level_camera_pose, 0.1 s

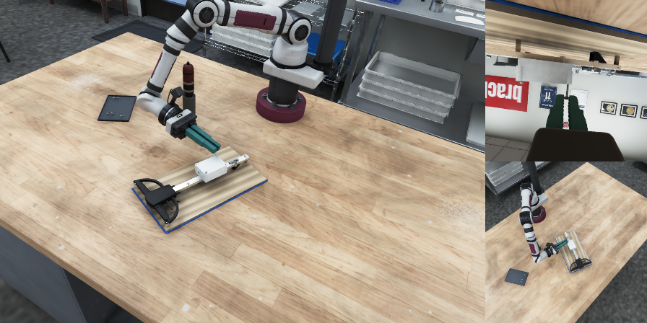R -28 605 747, 79 18 -58, 59 2 81, 6. Camera 1448, 5 66 75, 100 -8 0
R493651437579518442559502581006

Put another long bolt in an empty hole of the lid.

R493652437579518442559502581004
